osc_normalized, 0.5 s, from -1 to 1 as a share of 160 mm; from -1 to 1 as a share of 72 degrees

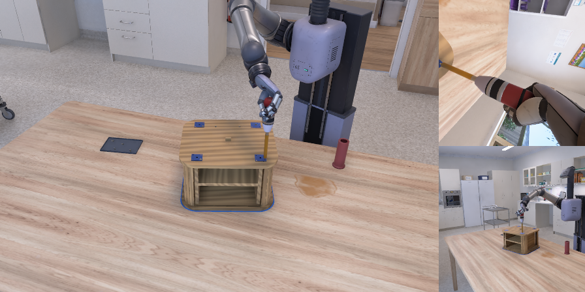R 603 189 362, 76 20 -62, -26 96 -1, 0, tips 15 43 100, 17 47 106, 4 36 100, -11 40 102. Base. Camera 1387 764 912, -60 -57 -56, -69 72 1

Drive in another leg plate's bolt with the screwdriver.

[-0.001, -0.004, -0.017, 0.000, 0.000, 0.000, 1.00, 0.000, 0.000, 0.000, 0.000, 0.000, 0.000, 0.000, 0.000, 0.000, 0.000, 0.000, 0.000, 0.000, 0.000, 0.000]
